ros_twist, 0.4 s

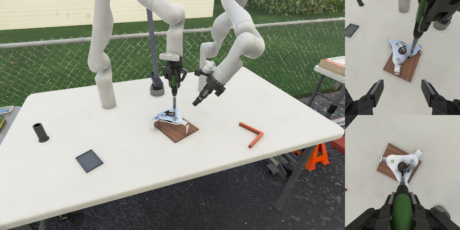R 347 12 238, 1 0 -100, -64 -77 -1, 30. L 488 85 214, -38 -39 -84, -71 70 0, 76. Camera 1204 -267 679, -78 24 -58, 30 95 0

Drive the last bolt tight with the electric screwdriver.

right_twist: {linear: {x: 0.003, y: 0.001, z: -0.029}, angular: {x: 0.00, y: 0.00, z: 0.00}}
right_gripper: {position: 0.013}
left_twist: {linear: {x: 0.000, y: 0.000, z: 0.000}, angular: {x: 0.00, y: 0.00, z: 0.00}}
left_gripper: {position: 0.076}
